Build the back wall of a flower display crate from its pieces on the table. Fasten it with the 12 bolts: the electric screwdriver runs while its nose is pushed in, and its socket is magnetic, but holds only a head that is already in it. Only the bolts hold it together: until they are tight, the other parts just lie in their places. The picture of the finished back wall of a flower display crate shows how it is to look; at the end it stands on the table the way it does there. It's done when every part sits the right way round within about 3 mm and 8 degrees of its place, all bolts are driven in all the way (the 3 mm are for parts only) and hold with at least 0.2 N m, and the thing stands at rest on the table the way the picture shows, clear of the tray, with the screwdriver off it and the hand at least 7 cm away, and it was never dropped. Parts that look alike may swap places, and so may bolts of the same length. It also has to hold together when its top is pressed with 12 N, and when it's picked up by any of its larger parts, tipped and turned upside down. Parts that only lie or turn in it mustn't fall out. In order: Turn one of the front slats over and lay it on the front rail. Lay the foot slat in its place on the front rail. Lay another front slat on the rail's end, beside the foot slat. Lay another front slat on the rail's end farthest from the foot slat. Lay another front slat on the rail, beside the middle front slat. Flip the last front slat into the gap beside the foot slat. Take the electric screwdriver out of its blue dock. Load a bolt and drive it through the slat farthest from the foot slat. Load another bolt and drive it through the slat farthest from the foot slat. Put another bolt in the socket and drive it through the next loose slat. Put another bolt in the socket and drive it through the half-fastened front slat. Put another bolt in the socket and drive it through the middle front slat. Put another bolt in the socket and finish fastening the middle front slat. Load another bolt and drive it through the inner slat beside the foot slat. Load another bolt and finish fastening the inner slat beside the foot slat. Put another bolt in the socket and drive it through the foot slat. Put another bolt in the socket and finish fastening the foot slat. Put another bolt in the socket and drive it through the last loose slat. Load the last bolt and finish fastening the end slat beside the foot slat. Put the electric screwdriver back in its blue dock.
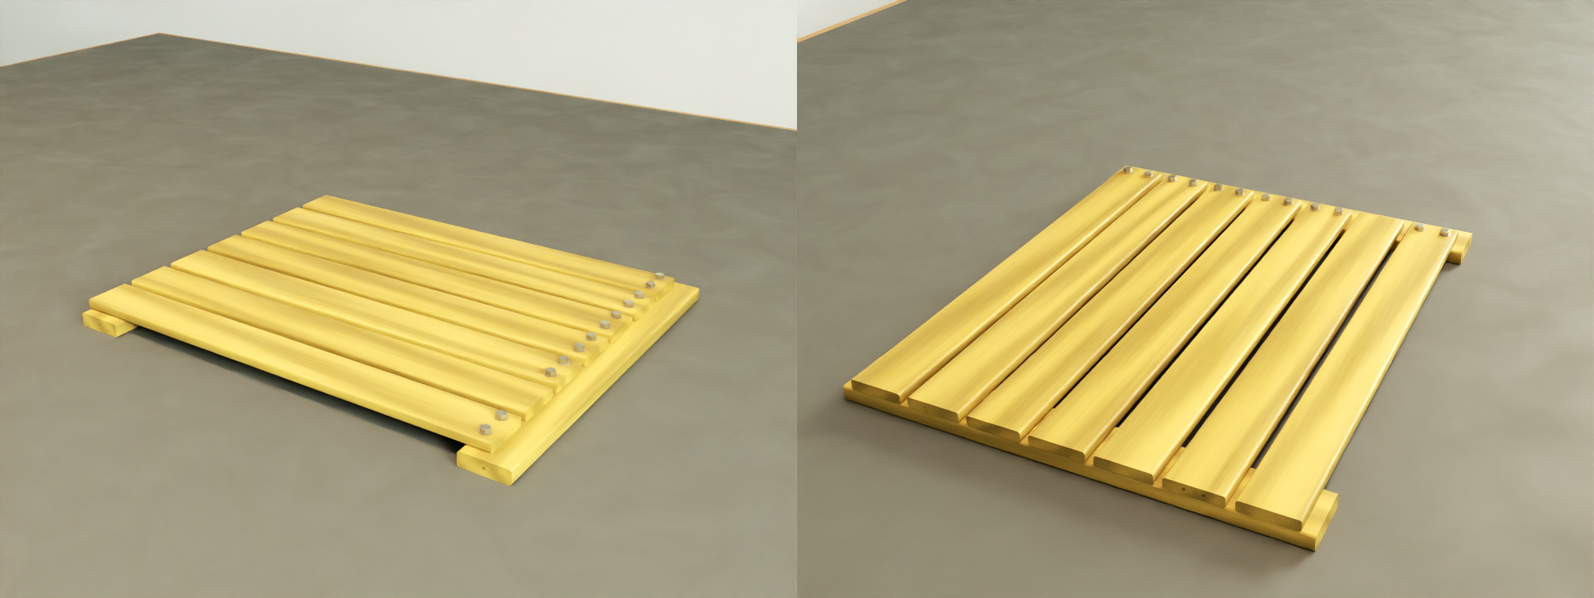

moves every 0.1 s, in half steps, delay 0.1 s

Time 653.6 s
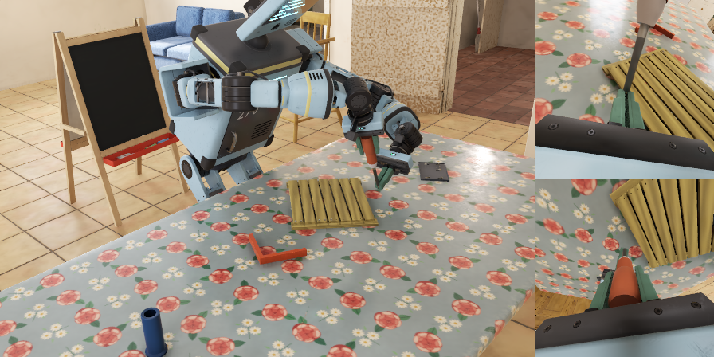C525 R571653608527590534406517529034e479599587 L580688620445551434423500564003e600649731

R497494497
R497492499
L499494498
L500498500498500501500
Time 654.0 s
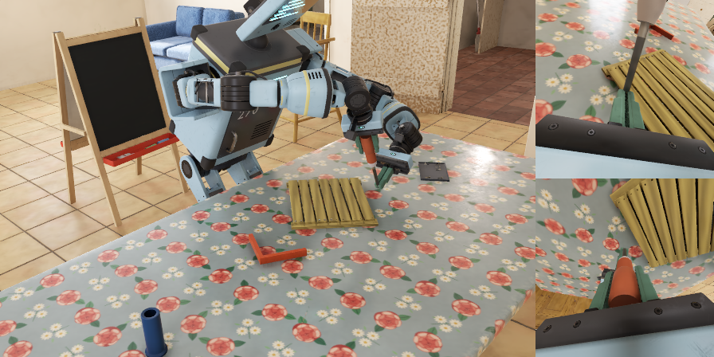C525 R570652607528590534406518530034e478598587 L580687619444550434423500564002e600649731

L500498500
hold
R500500500
hold
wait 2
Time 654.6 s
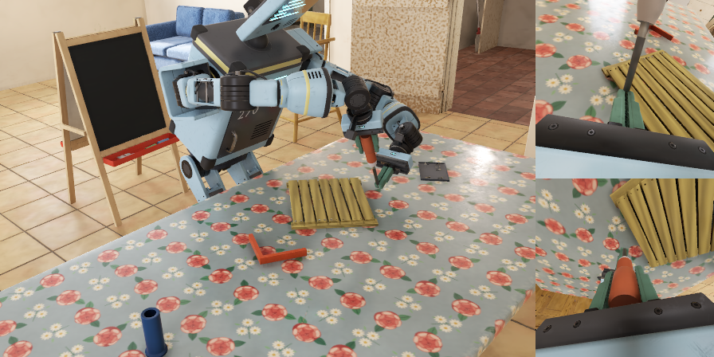C525 R570652607528590534406518530034e478599587 L580687619444550433423500564002e599650731

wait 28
L500500500500500500515
L500500500500500500510
hold
hold
L501500502
R499494498 L505494507
